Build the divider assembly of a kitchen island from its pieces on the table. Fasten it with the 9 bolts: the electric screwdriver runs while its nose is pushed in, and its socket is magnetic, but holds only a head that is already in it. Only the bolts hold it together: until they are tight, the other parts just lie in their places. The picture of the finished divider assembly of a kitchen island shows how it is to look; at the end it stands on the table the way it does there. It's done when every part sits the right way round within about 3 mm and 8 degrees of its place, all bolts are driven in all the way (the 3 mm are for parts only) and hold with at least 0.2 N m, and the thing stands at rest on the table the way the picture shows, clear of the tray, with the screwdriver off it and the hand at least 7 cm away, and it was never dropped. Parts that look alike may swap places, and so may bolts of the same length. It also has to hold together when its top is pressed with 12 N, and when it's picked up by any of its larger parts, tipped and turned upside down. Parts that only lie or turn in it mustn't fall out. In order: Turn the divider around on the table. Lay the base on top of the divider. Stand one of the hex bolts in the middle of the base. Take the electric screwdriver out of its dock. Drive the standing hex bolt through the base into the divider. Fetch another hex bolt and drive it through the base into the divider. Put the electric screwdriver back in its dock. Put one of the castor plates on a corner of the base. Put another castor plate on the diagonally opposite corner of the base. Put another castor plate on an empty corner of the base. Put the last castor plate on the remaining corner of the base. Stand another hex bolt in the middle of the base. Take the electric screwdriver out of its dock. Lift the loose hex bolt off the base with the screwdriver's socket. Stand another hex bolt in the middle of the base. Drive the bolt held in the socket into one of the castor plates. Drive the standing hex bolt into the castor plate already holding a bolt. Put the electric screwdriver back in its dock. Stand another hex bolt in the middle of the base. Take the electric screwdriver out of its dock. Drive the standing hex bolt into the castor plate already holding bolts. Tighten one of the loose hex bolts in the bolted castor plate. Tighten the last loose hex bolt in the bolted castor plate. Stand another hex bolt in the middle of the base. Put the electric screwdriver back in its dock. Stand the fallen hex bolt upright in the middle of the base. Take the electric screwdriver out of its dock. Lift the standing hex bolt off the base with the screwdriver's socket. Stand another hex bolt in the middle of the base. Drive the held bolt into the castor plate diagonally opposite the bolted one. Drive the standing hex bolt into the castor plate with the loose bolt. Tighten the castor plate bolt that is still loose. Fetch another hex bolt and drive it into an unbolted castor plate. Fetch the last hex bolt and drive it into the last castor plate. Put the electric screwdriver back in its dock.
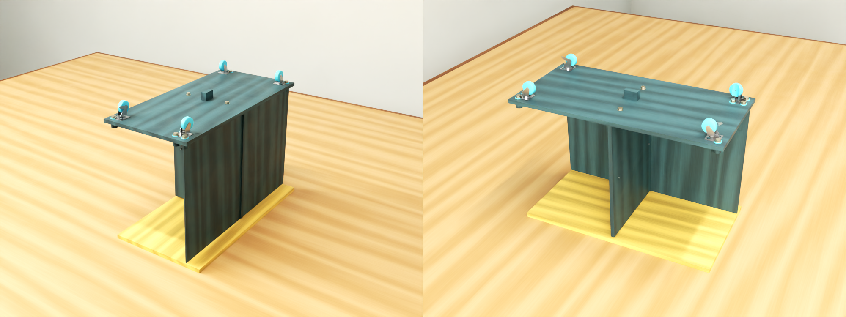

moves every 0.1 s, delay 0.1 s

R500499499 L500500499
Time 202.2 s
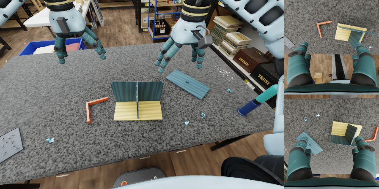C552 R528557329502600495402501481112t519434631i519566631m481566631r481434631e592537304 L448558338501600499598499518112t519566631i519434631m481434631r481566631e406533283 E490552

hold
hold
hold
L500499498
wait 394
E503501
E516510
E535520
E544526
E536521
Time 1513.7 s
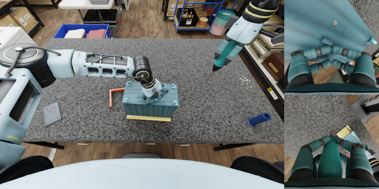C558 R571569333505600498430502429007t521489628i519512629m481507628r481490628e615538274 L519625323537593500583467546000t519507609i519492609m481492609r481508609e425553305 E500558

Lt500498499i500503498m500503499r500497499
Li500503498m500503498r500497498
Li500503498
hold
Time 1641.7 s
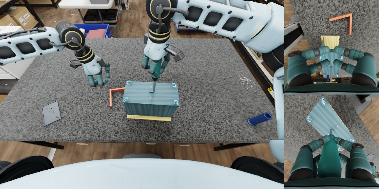C558 R511580330506600499430504429007t522489628i519512629m481504626r481492627e581535301 L456606334522598500507499600008t519512609i519488609m481488610r481512610e389539283 E500558

R500504499
R500504499
R500505499
R500505499
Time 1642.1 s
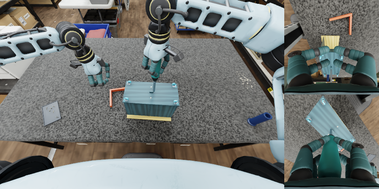C558 R510580330506600499430504429007t522489628i519512629m481504626r481492627e581535302 L456606334522598500507499600008t519512609i519488609m481488610r481512610e389539283 E500558

R500505499
hold
hold
hold
hold
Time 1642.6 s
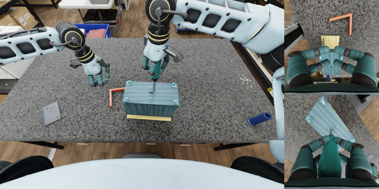C558 R510581330507600499430504429006t522489628i519512629m481504626r481492627e581536302 L456606334522598500507499600008t519512609i519488609m481488610r481512610e389539283 E500558

hold
hold
hold
hold
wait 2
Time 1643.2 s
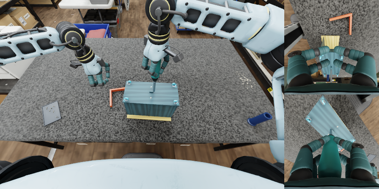C558 R510581330507600499430504429006t522489628i519512629m481504626r481492627e581536302 L456606335522598500507499600008t519512609i519488609m481488610r481512610e389539283 E500558

hold
hold
hold
R501504499
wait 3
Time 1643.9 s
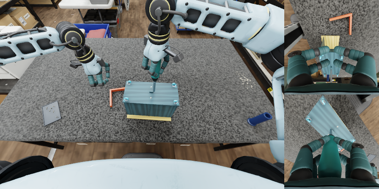C558 R510581330507600499430504429006t522489628i519512629m481504626r481492627e581536302 L456606335522598500507499600008t519512609i519488609m481488610r481512610e389539283 E500558

R501504500
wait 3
R501505498
hold
R501504498
